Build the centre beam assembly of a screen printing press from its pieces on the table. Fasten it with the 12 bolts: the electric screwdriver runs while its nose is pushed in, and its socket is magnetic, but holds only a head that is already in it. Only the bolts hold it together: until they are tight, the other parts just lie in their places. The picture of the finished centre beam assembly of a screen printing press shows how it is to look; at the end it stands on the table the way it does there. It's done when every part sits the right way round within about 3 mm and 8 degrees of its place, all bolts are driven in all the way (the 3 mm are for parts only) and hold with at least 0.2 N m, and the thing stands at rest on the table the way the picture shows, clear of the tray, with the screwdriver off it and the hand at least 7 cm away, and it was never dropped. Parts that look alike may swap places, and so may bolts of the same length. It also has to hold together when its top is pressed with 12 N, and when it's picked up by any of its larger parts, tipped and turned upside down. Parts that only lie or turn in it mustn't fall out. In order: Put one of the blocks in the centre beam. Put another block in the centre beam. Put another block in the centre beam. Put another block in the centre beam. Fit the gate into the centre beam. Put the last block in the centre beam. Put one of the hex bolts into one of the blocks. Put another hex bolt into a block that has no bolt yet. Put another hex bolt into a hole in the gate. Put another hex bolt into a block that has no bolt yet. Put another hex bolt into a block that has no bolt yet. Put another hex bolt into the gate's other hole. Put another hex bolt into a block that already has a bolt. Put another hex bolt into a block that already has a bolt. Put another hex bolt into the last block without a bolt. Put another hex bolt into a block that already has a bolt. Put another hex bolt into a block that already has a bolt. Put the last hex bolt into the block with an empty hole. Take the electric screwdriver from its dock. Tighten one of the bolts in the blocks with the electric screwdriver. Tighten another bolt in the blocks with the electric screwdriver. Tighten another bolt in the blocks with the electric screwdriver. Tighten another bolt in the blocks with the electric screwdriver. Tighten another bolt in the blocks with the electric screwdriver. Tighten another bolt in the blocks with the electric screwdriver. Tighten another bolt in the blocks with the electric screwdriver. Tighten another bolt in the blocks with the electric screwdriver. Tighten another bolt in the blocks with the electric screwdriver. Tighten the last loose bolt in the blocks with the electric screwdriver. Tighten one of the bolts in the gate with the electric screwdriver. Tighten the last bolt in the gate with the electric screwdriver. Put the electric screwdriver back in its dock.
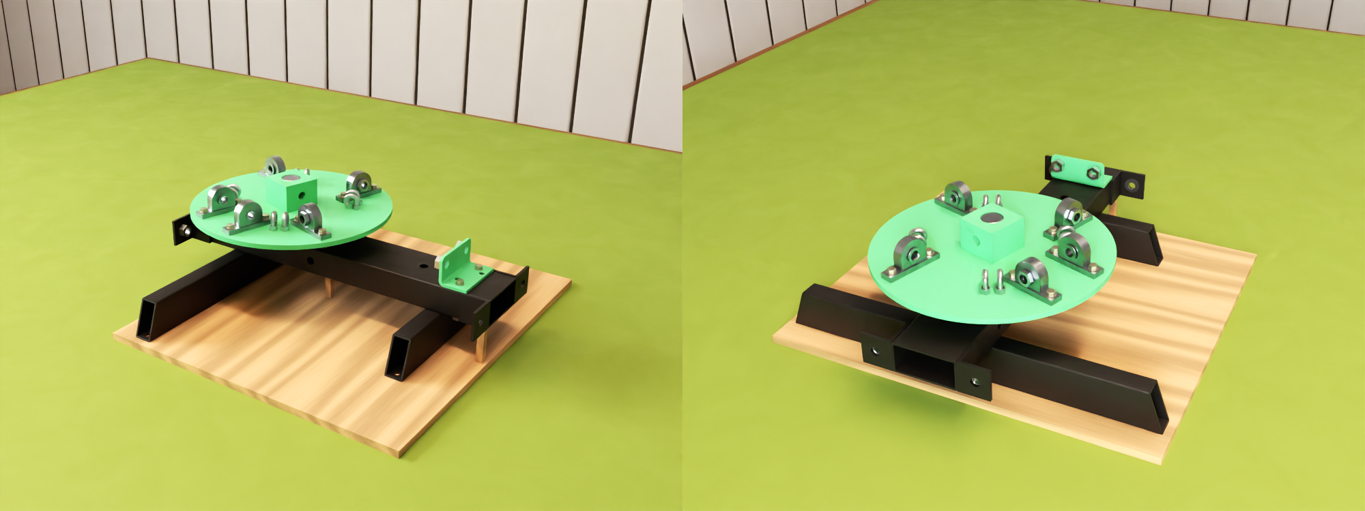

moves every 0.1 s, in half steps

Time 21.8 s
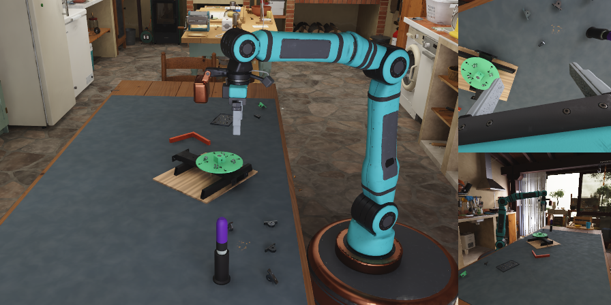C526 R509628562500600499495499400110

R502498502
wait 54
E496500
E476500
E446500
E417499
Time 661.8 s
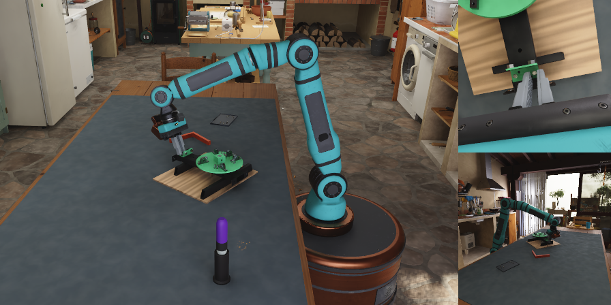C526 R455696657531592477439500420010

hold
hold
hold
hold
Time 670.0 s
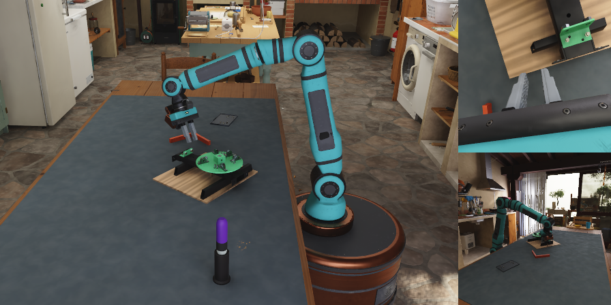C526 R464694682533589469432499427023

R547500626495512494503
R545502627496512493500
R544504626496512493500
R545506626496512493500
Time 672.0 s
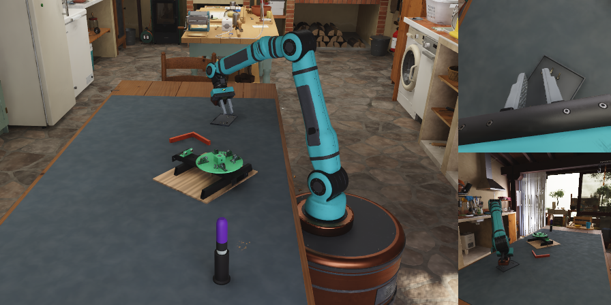C526 R500702787528575440410499456026

R534518599493512496500
R527520575495508497500
R520520548
R510516526498502499500
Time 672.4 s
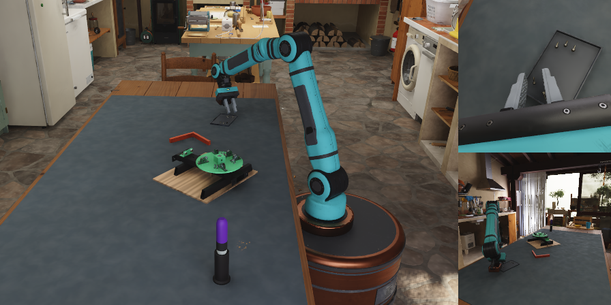C526 R504706799526572436408499461026

hold
hold
hold
R503498499
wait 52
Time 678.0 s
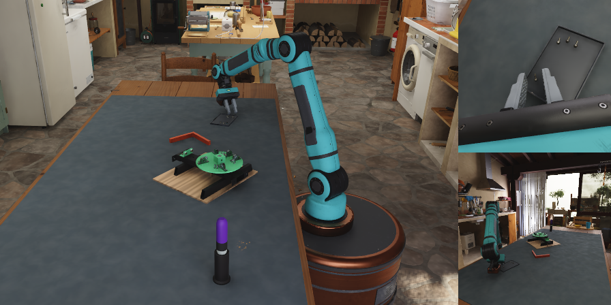C526 R504707800526572436408499461026

R501498498500500500487
R502502496501502498500
R504508495501504498500
R505512493
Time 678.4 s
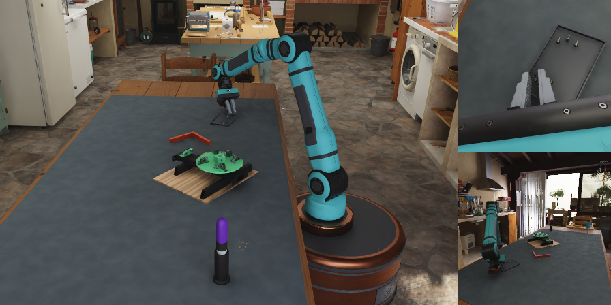C526 R504708800526572436407500462013

R505514493
R504512495
R503510497
R503506497
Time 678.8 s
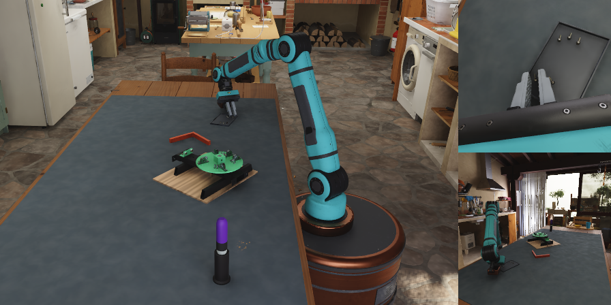C526 R504710799526572435407500463013

hold
R501500496
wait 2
R503498497500500500487
hold
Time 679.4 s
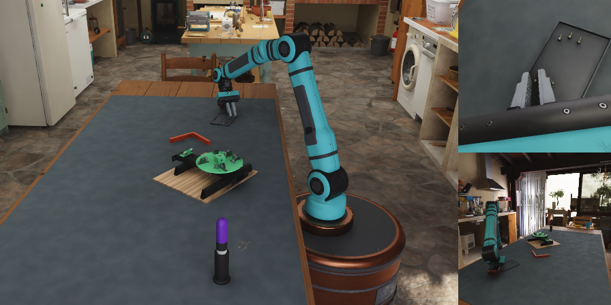C526 R505711799526572435407500463013

hold
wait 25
R501496498
R501486492502498501500
R503474482504496501500
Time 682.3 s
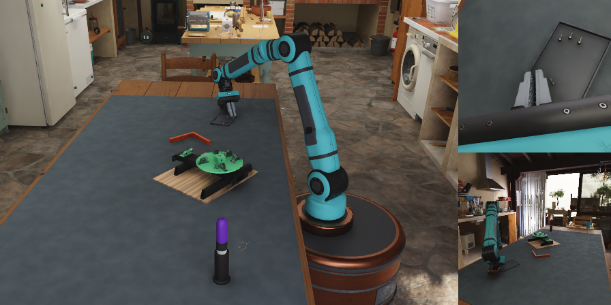C526 R505711799526572435407500463006

R505464457510486506500
R506464433518472509500
R503464406524460515500
R501464392529454518500
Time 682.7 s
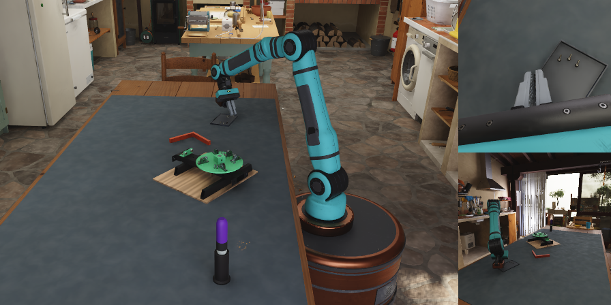C526 R505705790530578445413499451006

R500466381529452521500
R500468379528452523500
R503472377525454524500
R504474376521454524500
